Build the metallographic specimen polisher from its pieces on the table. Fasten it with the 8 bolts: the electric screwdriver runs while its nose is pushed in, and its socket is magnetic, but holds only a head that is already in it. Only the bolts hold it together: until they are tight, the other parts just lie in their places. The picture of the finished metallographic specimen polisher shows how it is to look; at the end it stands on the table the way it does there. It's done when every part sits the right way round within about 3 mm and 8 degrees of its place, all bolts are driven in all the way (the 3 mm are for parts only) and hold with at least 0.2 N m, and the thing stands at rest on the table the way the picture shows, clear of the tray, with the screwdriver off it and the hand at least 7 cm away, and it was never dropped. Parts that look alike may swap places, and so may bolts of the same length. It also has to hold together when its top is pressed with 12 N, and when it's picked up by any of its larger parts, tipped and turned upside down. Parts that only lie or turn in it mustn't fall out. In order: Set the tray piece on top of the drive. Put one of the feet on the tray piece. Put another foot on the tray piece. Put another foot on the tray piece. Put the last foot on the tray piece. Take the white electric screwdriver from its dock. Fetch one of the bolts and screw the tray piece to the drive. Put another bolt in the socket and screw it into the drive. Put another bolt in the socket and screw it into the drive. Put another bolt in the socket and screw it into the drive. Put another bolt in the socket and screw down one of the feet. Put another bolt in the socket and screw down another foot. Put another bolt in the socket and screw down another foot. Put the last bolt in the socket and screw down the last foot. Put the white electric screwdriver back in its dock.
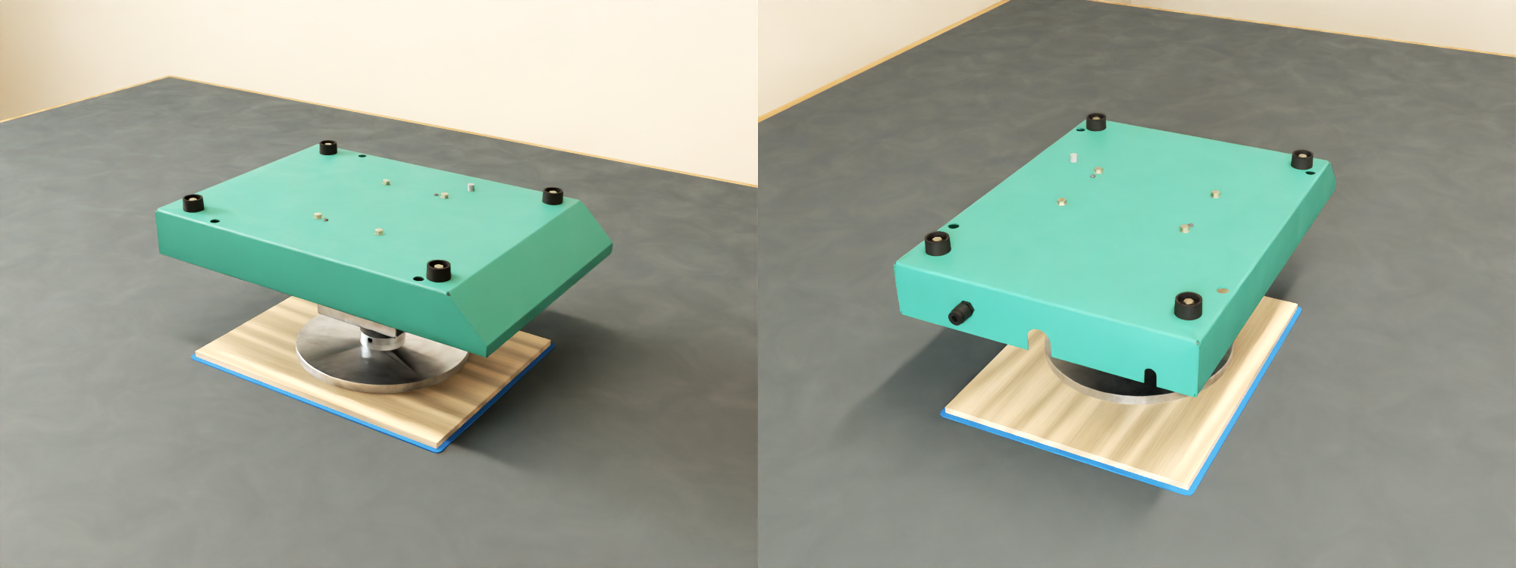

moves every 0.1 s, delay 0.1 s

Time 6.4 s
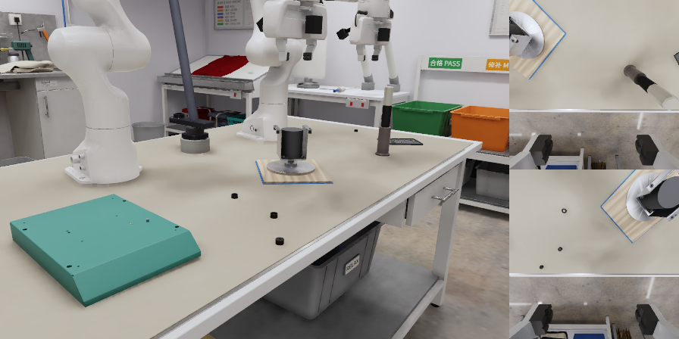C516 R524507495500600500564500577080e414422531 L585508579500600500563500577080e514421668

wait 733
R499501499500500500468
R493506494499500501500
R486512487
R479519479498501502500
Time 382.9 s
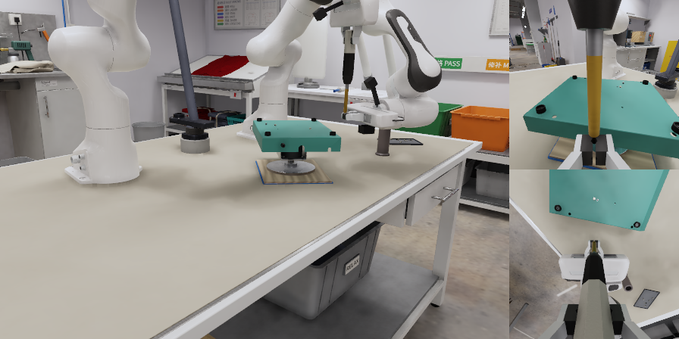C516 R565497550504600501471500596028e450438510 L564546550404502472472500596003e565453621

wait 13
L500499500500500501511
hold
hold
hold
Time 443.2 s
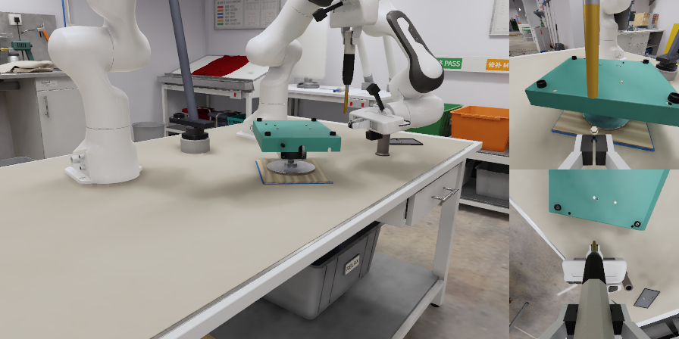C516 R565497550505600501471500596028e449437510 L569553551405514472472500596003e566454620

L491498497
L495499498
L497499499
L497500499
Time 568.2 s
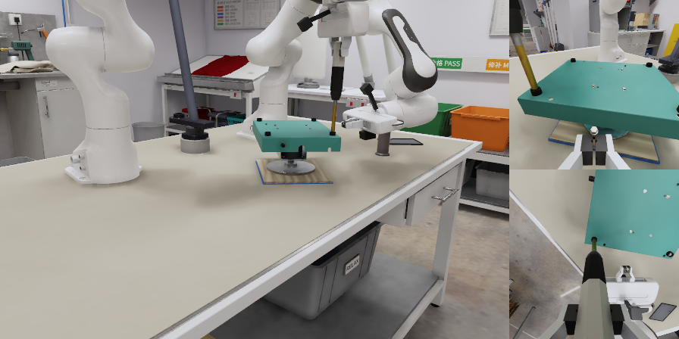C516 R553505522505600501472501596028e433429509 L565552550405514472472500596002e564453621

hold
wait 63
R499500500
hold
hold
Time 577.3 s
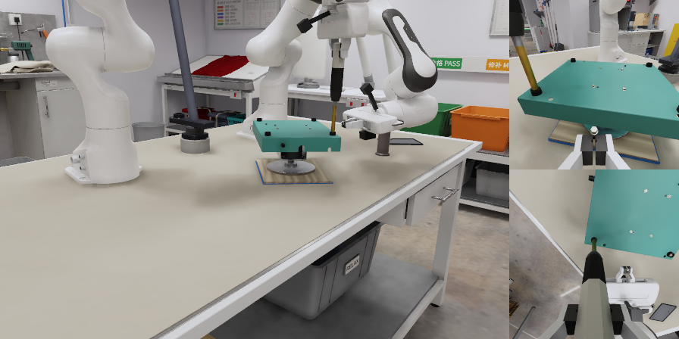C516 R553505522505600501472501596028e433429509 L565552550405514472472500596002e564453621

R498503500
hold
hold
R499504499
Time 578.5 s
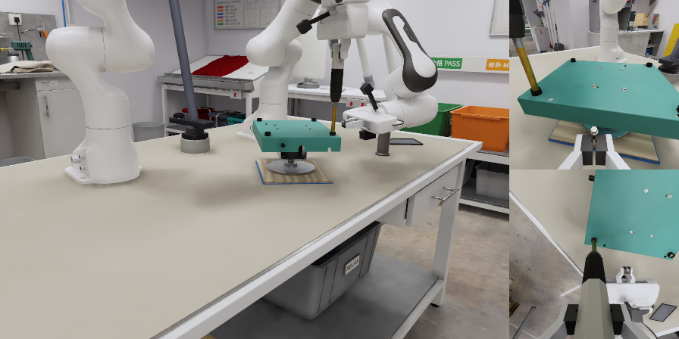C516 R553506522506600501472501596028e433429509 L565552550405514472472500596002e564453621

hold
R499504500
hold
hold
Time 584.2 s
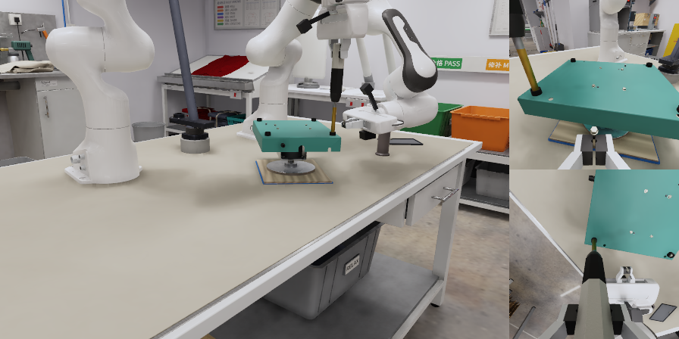C516 R553505522505600501472501596028e433429510 L565552550405514472472500596002e564453621

hold
hold
hold
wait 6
R500494500
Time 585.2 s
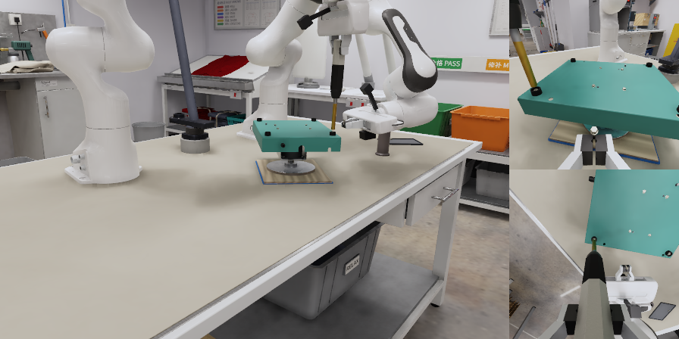C516 R553503522505600501472501596028e433429510 L565552550405514472472500596002e564453621

R500488500
R501481502
R503477506
R508481519
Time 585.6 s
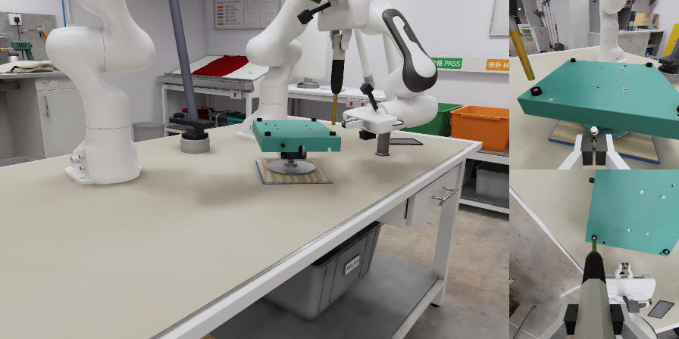C516 R553499522505600501472501596028e432428511 L565552550405514472472500596002e564453621

R514490533500500499500
R518498544501499499500
R520499547501499499500
R518500543
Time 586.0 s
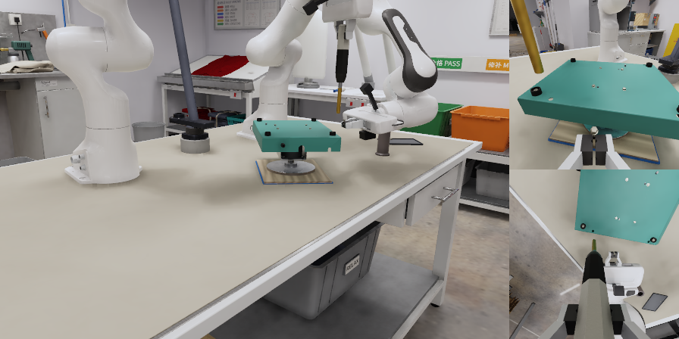C516 R557494532506600501472501596028e437430511 L565552550405514472472500596002e564453621

R515500536e522513499
R510503522501500499500
R505505510
R502505503
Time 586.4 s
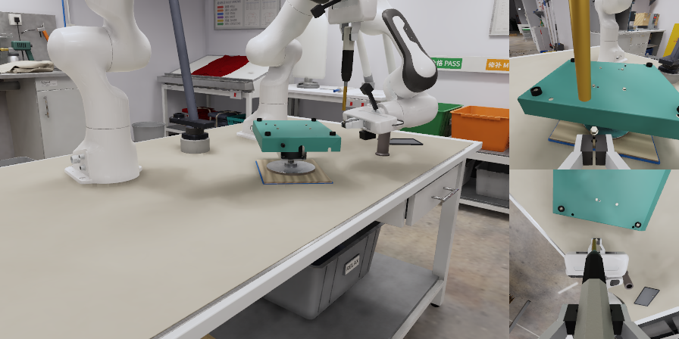C516 R564495549506600502472500596028e447436510 L565552550405514472472500596002e564453621

R502504502
R501502501
hold
hold
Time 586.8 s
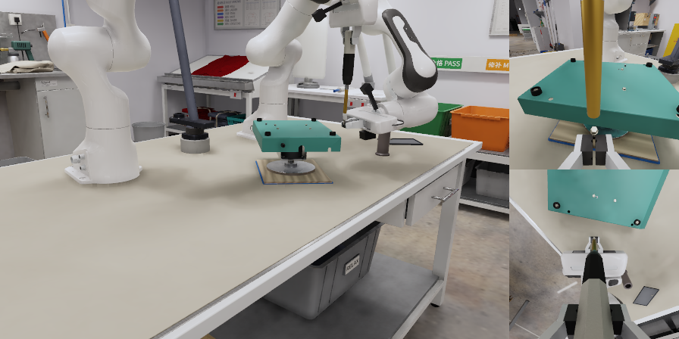C516 R565497550507600502471500596028e448437510 L565552550405514472472500596002e564453621

R500499500
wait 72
L500498500
L500495500
L501492499
L500491499
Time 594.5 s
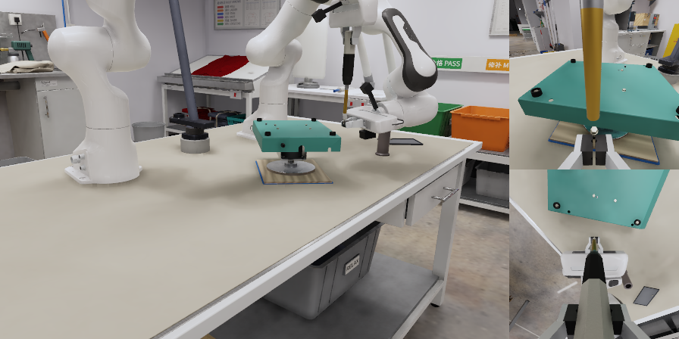C516 R565497550507600502472500596028e448436510 L565552550405514472472500596002e564452621

L500492500
L500493500
L501495500
L500496500
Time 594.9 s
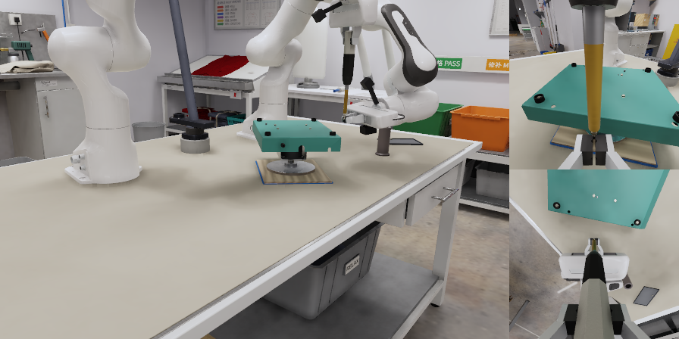C516 R565497550507600502472500596028e448436510 L565548550405514472472500596002e563450622

L500496500
L500495500
L500495499
L500495499
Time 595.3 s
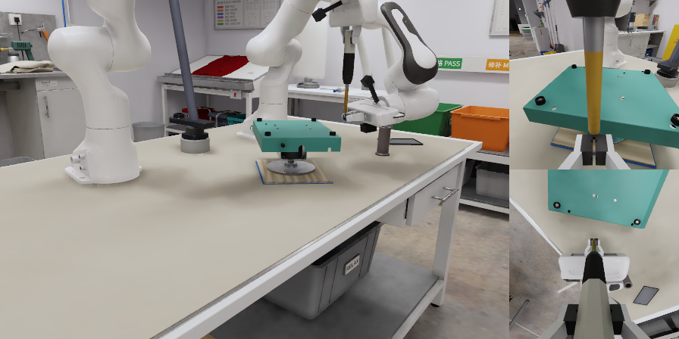C516 R565496550507600502472500596028e448436510 L565547550405515472472500596002e562449623

L500495499500500501507
hold
hold
L501498500
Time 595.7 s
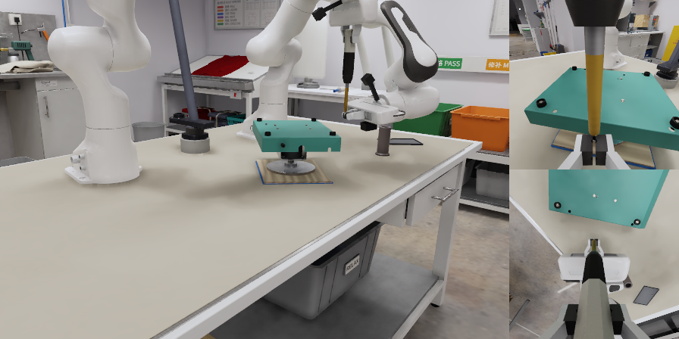C516 R565496550507600502472500596028e448436510 L565546550405514472472500596002e562449623

L500497500
L500498501
L499498501
L499498500
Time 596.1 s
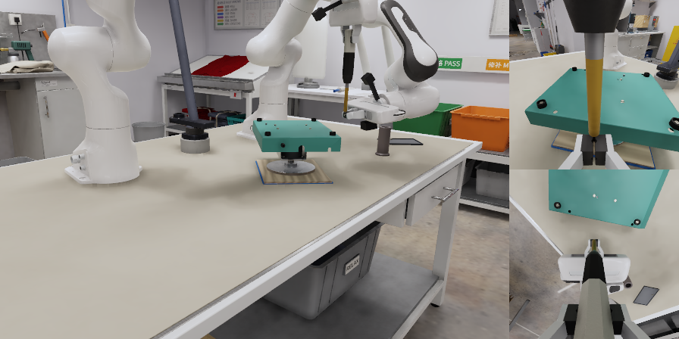C516 R565496550507600502472500596028e448436510 L565545550405514472472500596002e562449623

hold
L499498499499500501500
R500504500 L499498499499500502500
R500505500500500499500 L500498499499500504500
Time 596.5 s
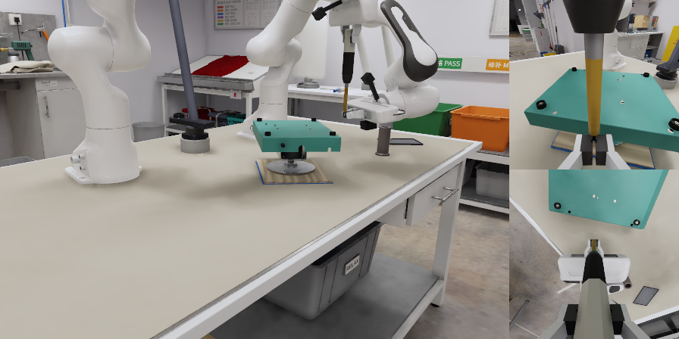C516 R565496550506600502471500596027e448436510 L565545550405514472472500596003e562449623

R500503500 L501497500499500505500
L500496500498500506500
L499497500498499506500
L498499500499499505500
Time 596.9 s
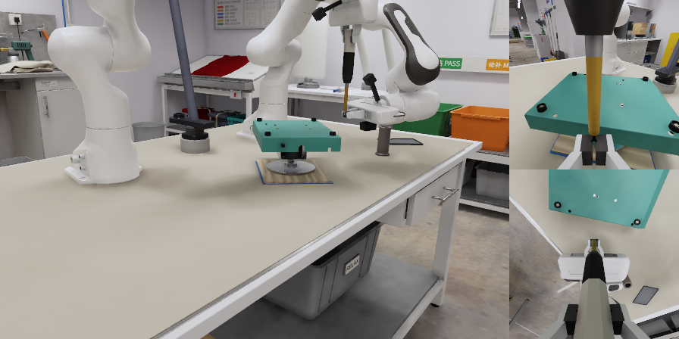C516 R565496550507600502471500596028e448436510 L565545550404507472472500596003e564451623

L499500500499500503500
L499502500
L500503500
L500501500
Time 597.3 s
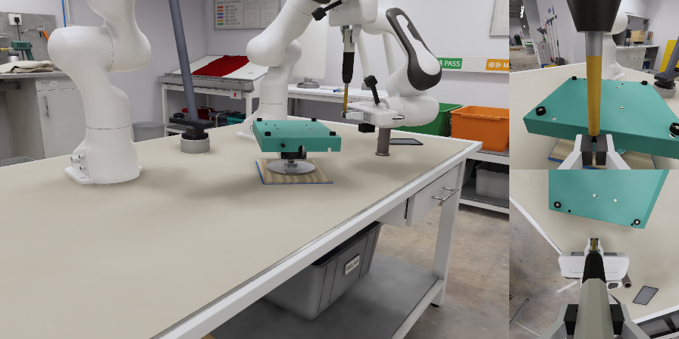C516 R565496550507600502471500596028e448436510 L564545550404502472472500596003e566453622

hold
R500502500
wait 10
L500500500500500500514
L500500500500500500511
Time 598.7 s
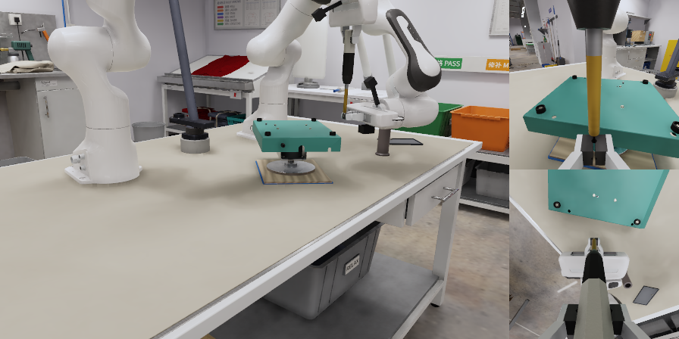C516 R565496550507600502471500596028e448436510 L564546550404502472472500596002e566453622

hold
hold
hold
L504503502
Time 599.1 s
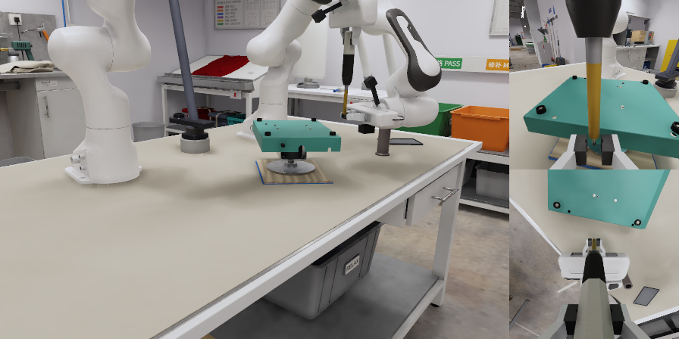C516 R565497550507600502471500596028e448436510 L564546550404502472472500596013e566453622

L510505503
L519505506
L525503508500500500497
R492499496 L528501514503499499500e506504502
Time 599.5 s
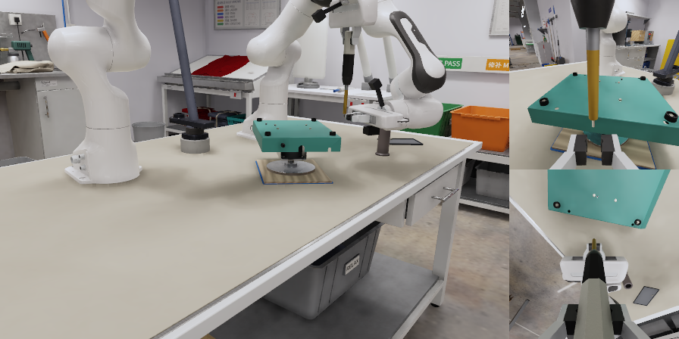C516 R565497550507600502471500596028e448436510 L570547552404503472472500596013e568455622

R482499490 L527500519507499496500
R470498483 L523500525512499494500
R460498478 L519500530515499492500
R460498477 L514499528514499492500
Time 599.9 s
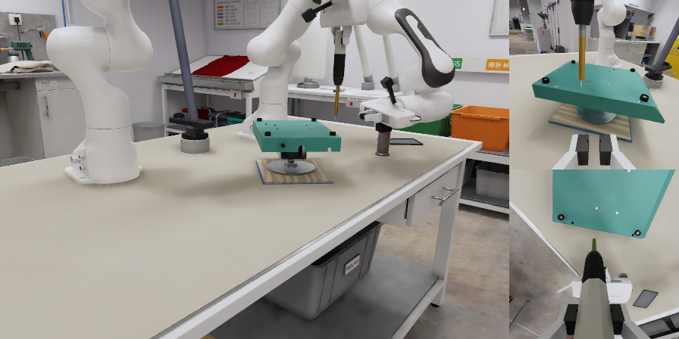C516 R556497545508600503471500596028e439431511 L580548561405512471470490595010e569454624

R466501480499500501500 L511499523511499493500
R470503482e469494580 L509501519510499495500
R467501481 L511501521511498494500
R459496475 L514502525513497492500
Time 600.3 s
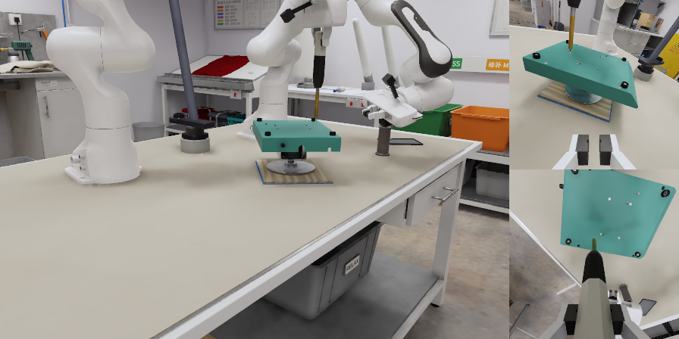C516 R542498537507600503471499596028e422424536 L585548570407525472467476591010e566448628

R453495473 L517503530515497491500
R451496471e464509536 L517504532516496491500
R454497472 L518504532515495490500
R457498475 L518505532515495490500
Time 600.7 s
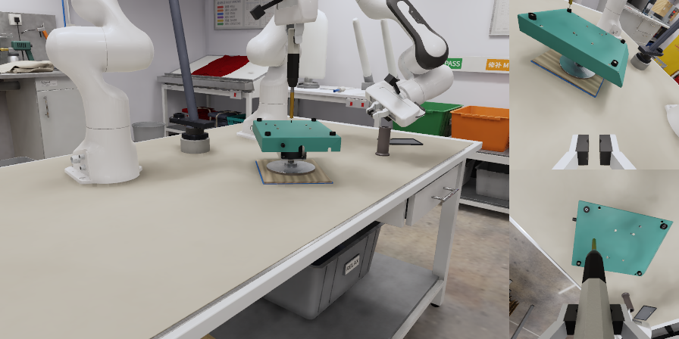C516 R523497525508600503471500596028e406427556 L592549583413542474457462582010e563443632

R466501480 L517505532515495490500
R479505488 L516505532515494490500
R491507494 L516505532514493490500
R497506498 L516506532514493490500
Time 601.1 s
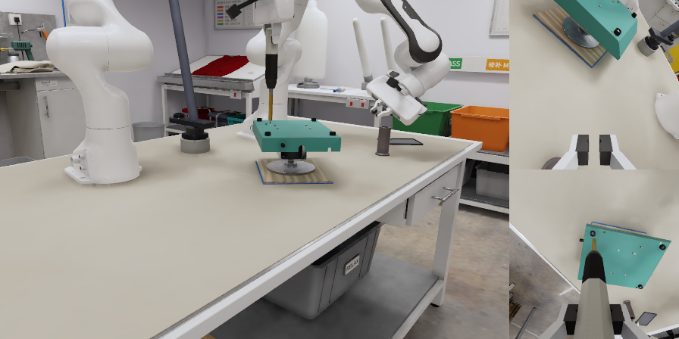C516 R511498518508600502471500596028e397430563 L599551597422559478445452568010e559438636

R498504499 L516507533514492489500
R499503499 L516507533513492489500
L517508533513492489500
R500500500 L518507532513491489500
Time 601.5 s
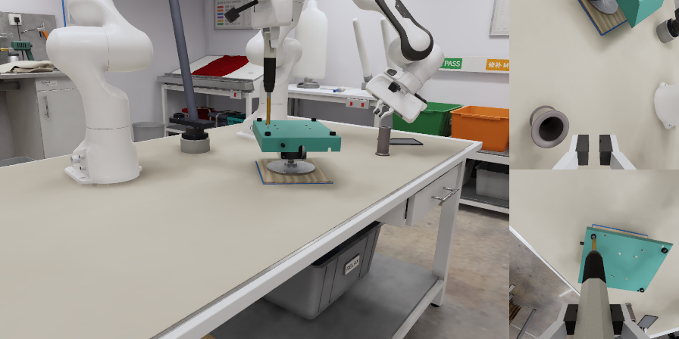C516 R510500517507600502471500596028e397430563 L606554611434573482430450551010e555434641

L518507532512490489500
L517508532511490489500
L517511532511490489500
L518511531511490489500
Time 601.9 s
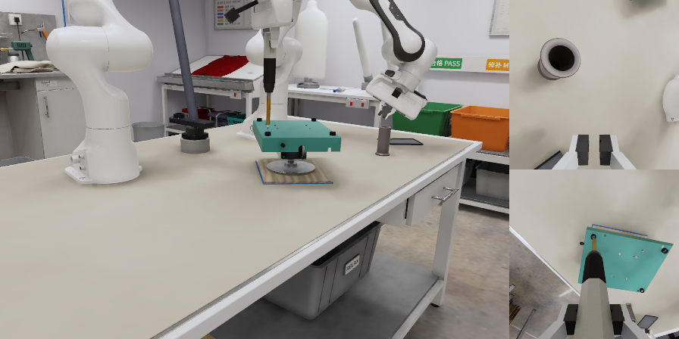C516 R510500518507600502471500596028e397430562 L612557623447583486418453533010e553432645

L518511532511489489500
L518511532510489488500
L518512533509489488500
L517512533508488488500
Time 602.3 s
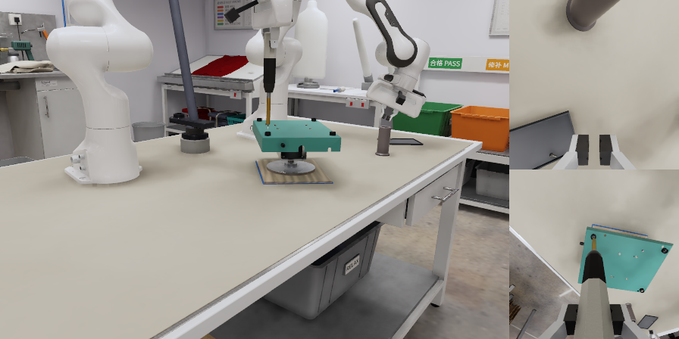C516 R510500518507600502471500596028e397430562 L621562638464593493407465510010e553431646

L517513533508488487500
L518514532508488487500
L518515532507488487500
L517515533506487487500
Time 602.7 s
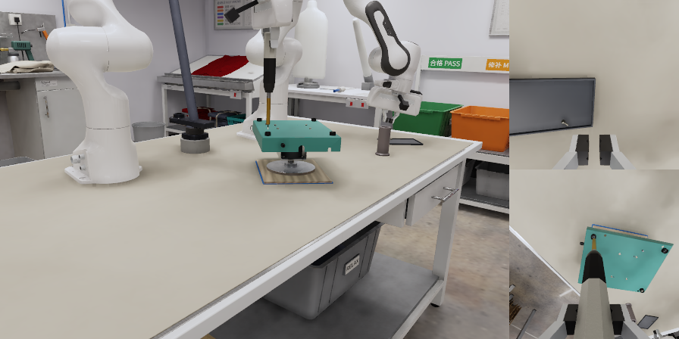C516 R510500518507600502471500596028e397430562 L628567652482598499402482489010e555433646

L515516529505489488500
L512519523505491491500
L507519515503494494500
L503517507
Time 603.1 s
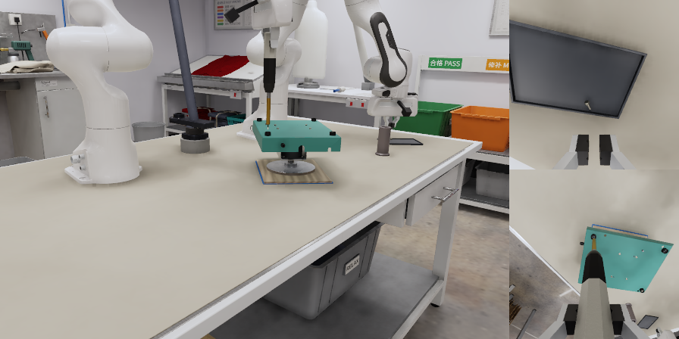C516 R510500518507600502471500596028e397430563 L634574663497600504404498474010e561437643

L500513501
L500509499
L500505501
L500503500
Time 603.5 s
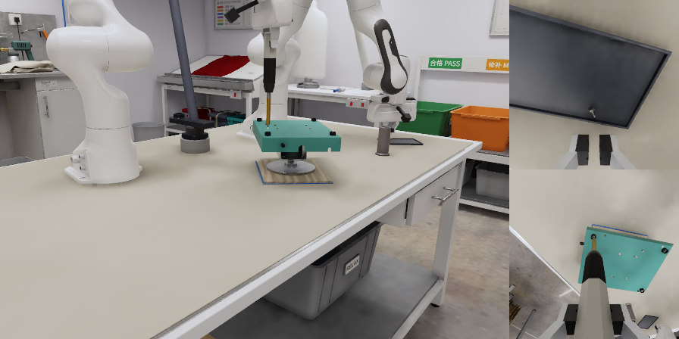C516 R510500518507600502471500596028e397430562 L634579664498600505404499473010e565440642

hold
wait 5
L500501500
hold
L500500500
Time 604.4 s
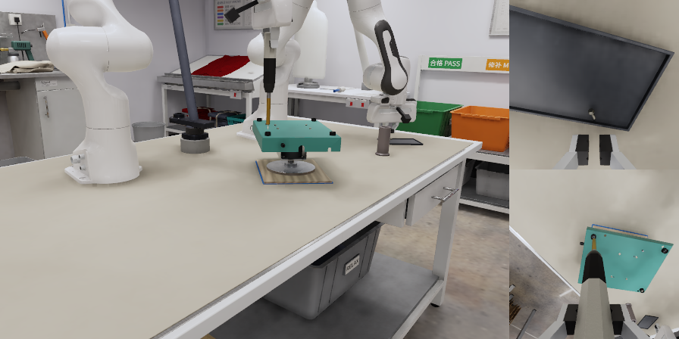C516 R510500518507600502471500596028e397430562 L634579664498600505404499473010e566441642

hold
hold
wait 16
L501501499500499500505
R500503499e502501503 L502503496501498500500
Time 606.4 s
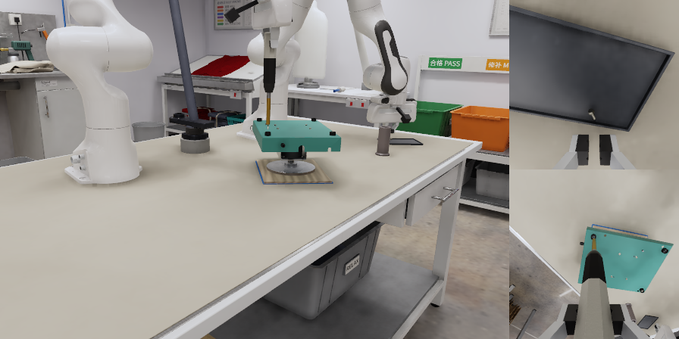C516 R510500518507600502471500596028e397430562 L634579664498600505404499473010e566441642

R500507499 L503506493501496500500
R500506499 L504507491500495500497
R500503500 L504508491500495500500
L503508493500497499500
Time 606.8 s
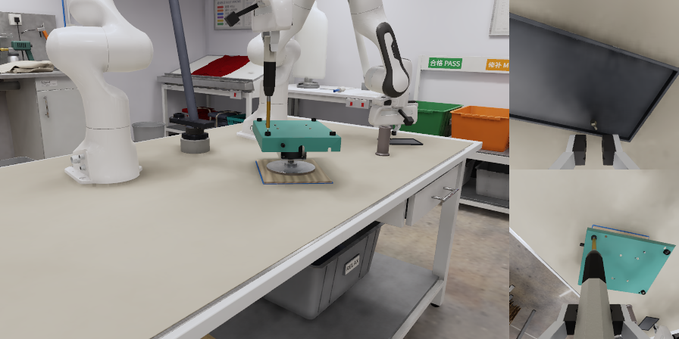C516 R510502517507600502471500596028e398430563 L636582662498600505405500468015e567443640

L501508496
L500505500500499500500
L500503500
L500502500
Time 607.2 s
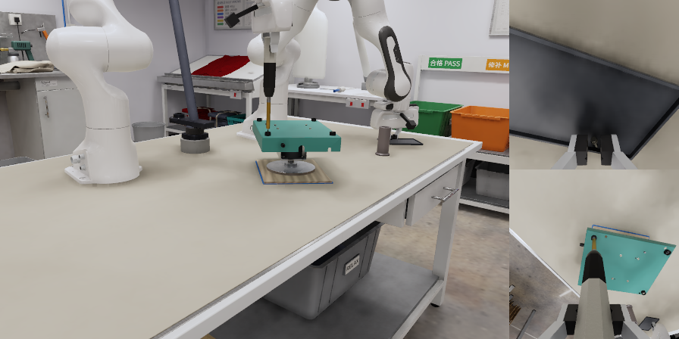C516 R510502517507600502471500596028e398430563 L636584660498600505406500465012e569445638

L500502500
hold
hold
L500500500500500500497
